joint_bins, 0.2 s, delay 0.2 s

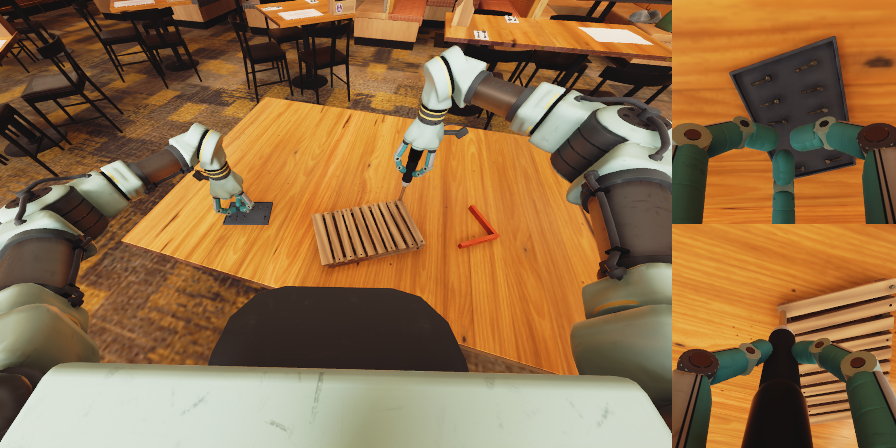R joints 92 30 -90 74 -125 110 38, 603 -202 173, 2 0 -100, -87 50 -2, 22, tips 0 -20 146, 14 8 146, -18 11 146. L joints 70 45 -78 82 -136 104 16, 551 321 43, 0 0 -100, 97 22 0, 12, tips 0 14 132, 12 -7 132, -12 -7 133. Torso joints 332. Base. Camera 99 3 597, 58 1 -81, 2 -100 0

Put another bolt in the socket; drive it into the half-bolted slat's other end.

128 128 128 128 128 128 128 13 128 128 128 128 128 128 127 128 129 128 128 128 128 128 128 128 21 128 128 128 128 128 128 128 128 128 128 128 128 128
